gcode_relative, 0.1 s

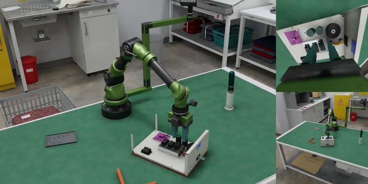R 487 91 95, -1 2 -100, 91 42 0, 40. Camera 1417 -569 905, -79 40 -46, 47 88 -4

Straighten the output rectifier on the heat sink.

G91 G1 X2.3 Y-4.3 Z-1.8 A-0.4 B-0.1 C0.3 S39.7
